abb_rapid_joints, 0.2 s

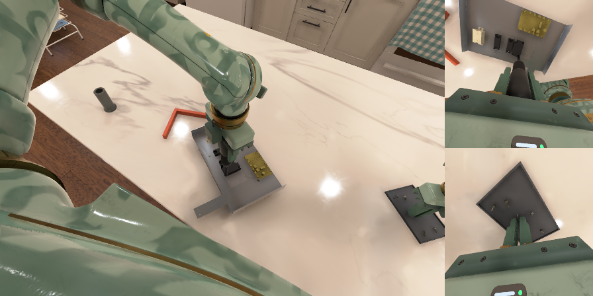R joints 44 32 -31 64 79 -114 -151, 517 -375 16, -8 -3 -100, 30 -95 0, 6. L joints 110 36 -119 128 109 -80 81, 357 143 182, 0 1 -100, -52 -85 -1, 34. Torso joints 337. Base. Head 28 58. Camera 127 33 598, 47 25 -85, 47 -88 0
T_ROB_R: MoveAbsJ [43.7,32.0,-30.6,63.9,78.8,-113.9,-150.8], vmax, fine, tool0;
T_ROB_R: g_MoveTo 6.1;
T_ROB_L: MoveAbsJ [110.3,35.9,-118.7,127.6,108.9,-80.0,80.9], vmax, fine, tool0;
T_ROB_L: g_MoveTo 34.3;
Set_torso [336.6];
Set_base [0.0,0.0,0.0];
Set_head [28.1,57.9];

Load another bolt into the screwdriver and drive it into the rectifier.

T_ROB_R: MoveAbsJ [43.8,31.9,-30.6,63.5,78.6,-113.6,-151.1], vmax, fine, tool0;
T_ROB_R: g_MoveTo 0.0;
T_ROB_L: MoveAbsJ [110.0,35.8,-118.9,127.3,108.7,-80.0,80.8], vmax, fine, tool0;
T_ROB_L: g_MoveTo 24.6;
Set_head [28.0,57.9];
